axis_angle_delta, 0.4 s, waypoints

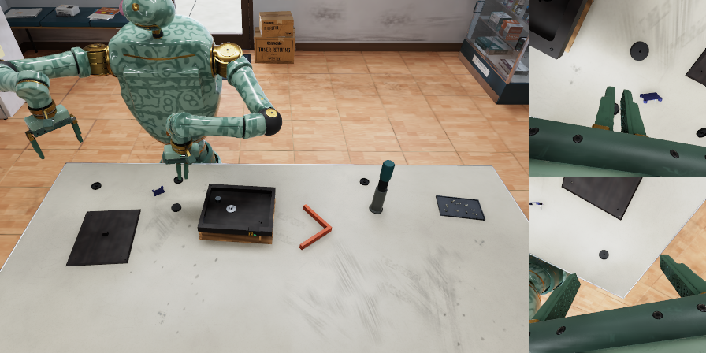R 485 -262 261, 0 0 -100, 70 -71 0, 110. L 446 91 104, 3 -12 -99, 28 -95 12, 10. Base. Camera 1412 388 991, -74 -1 -68, -1 100 0

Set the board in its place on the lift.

right position: -0.1 0.0 0.1; rotation: 0.56 -0.76 0.33 0.1
left position: -1.0 -4.0 0.0; rotation: 0.11 -0.08 -0.99 30.0; gripper: 1.6
base: 0.0 0.0 0.0
